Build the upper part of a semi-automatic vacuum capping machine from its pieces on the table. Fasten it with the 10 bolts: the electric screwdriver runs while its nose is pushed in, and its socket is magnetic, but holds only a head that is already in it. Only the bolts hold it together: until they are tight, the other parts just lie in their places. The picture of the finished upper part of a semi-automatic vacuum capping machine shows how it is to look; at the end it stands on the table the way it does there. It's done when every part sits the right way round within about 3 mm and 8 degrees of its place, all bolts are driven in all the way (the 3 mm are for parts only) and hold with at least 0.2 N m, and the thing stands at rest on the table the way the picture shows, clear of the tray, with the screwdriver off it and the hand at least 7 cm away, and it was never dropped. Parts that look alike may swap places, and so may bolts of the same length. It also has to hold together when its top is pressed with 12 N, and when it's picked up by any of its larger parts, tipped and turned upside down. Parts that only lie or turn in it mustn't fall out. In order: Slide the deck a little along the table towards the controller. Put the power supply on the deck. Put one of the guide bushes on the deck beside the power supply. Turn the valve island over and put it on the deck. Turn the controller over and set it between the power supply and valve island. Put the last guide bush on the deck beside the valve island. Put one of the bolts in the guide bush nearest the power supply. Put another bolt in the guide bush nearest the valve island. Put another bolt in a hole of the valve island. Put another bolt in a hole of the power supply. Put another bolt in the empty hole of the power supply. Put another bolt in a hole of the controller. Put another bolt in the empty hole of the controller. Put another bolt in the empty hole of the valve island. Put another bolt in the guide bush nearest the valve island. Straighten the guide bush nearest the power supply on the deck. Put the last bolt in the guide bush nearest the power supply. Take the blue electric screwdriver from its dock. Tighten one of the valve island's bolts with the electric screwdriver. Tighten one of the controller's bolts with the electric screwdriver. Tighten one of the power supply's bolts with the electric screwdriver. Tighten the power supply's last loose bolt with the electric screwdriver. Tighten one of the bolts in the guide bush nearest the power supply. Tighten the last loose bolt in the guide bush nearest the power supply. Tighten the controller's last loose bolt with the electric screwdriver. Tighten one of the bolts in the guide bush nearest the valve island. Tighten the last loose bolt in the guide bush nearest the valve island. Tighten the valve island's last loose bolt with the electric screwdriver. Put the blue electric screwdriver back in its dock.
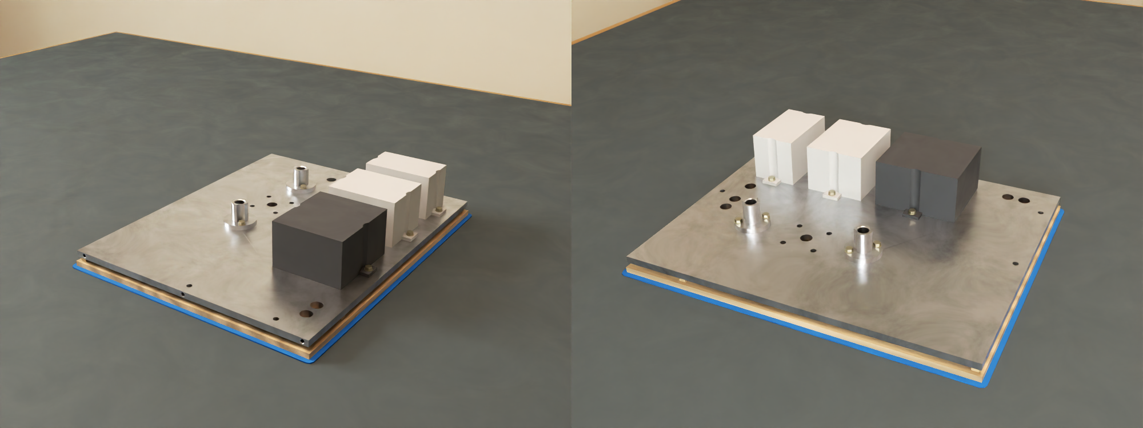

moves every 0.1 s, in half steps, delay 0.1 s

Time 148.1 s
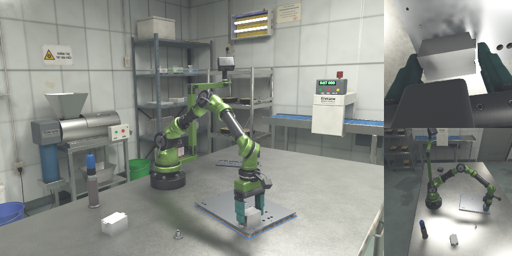C510 R545616472502600497582500557078e516524538

R499466501
R499452501
R494440500500496500500
R486434497500488500460
R472436494501476501460e465470501
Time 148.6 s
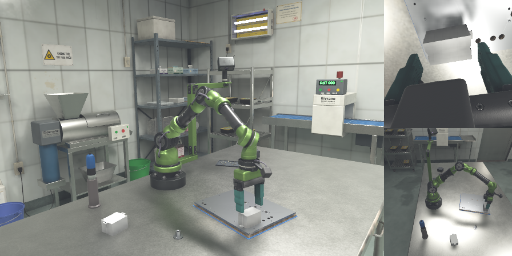C510 R544606472503600497581500558078e513520540

R456444490500460503460
R441458486500446503500
R428476484501436501460
R422488484501432501471
R422494484500430503500
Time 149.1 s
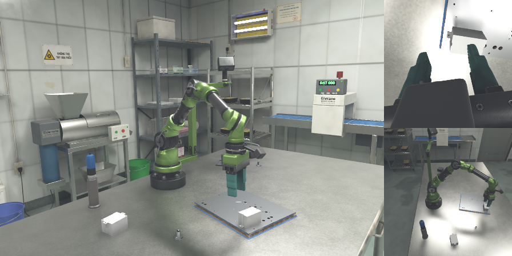C510 R531593469502600497553501585045e503512540

R424498483500428503500
R421500483500428503500
R421504483501428501500
R422506484501428501500
R422512484501430501500
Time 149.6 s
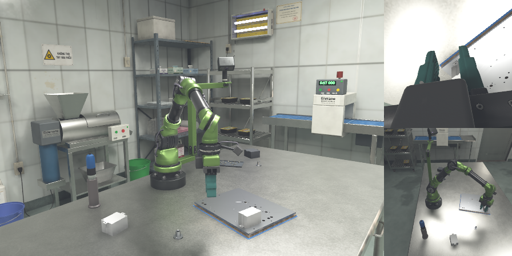C510 R510592465501600498490502599030e491509537

R425518484501430501500
R431530484501436501500
R438546486501442501500
R449560489500454500500
R465568493500466500500
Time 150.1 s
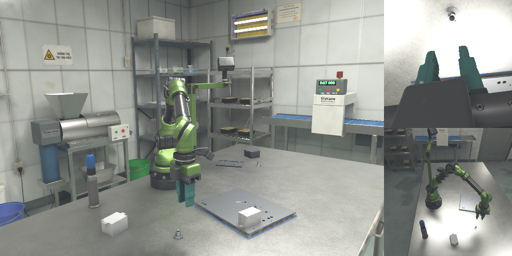C510 R491599461500600500435500576030e482510531

R479562496500480500500
R490548499
R496530499500498500500
R500516500
R500506500
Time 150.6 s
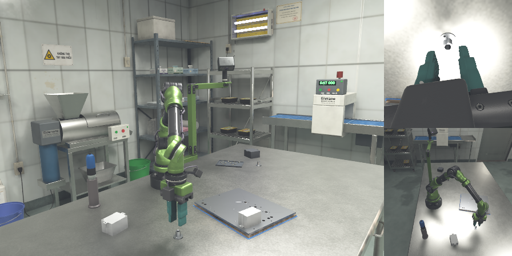C510 R485613460500600500423500564030e480514525

hold
hold
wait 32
R500502500
R500508500
R500522500
